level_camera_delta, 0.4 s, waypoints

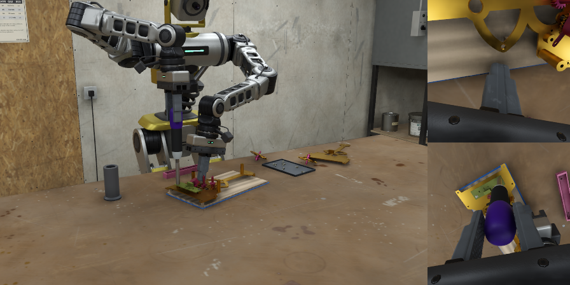R -107 232 1157, 1 100 -6, -48 6 87, 34. L -38 431 1242, -15 98 -16, -87 -20 -46, 0. Base. Camera 450, 0 25 97, 100 1 0

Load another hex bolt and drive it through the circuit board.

R501501500500497500466 L502506501501500500500 B500500500
